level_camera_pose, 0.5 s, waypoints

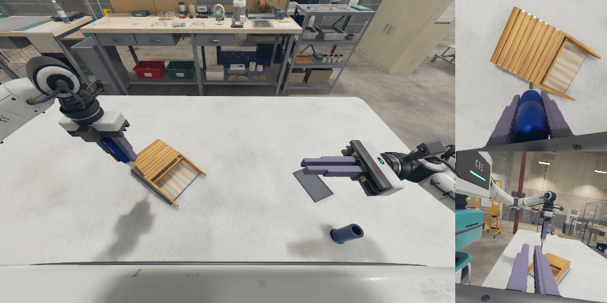R 193 306 194, -100 0 0, 0 0 100, 10. L -331 400 290, -1 100 0, 100 1 0, 37. Base. Head 0 52. Camera 610, 0 79 62, 100 0 0
R548577299400500500500500600010 L417600323499600500600501500037 B500500500 E500500

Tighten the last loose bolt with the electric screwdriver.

R548577298400500500500500600010 L417598321499600500600501500000 E500501
